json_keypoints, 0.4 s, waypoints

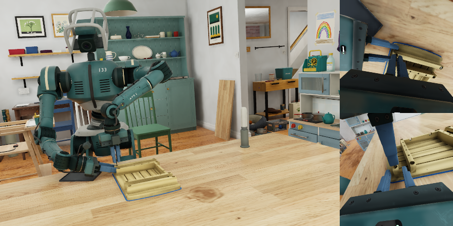R 468 96 30, -19 92 -33, 98 21 0, 32. L 466 109 68, -6 1 -100, -31 95 3, 6. Base. Camera 1702 215 447, -98 11 -16, 12 99 -8
{"right": {"points": [490.7, -14.5, 69.8, 442.3, 90.9, 29.7, 492.9, 101.5, 29.8]}, "left": {"points": [472.5, 107.6, 188.1, 461.9, 121.7, 68.7, 469.8, 97.0, 67.9]}, "base": [0.0, 0.0, 0.000]}

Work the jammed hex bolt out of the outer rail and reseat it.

{"left": {"points": [473.1, 106.9, 184.3, 463.1, 118.1, 64.8, 469.2, 99.1, 64.2]}}
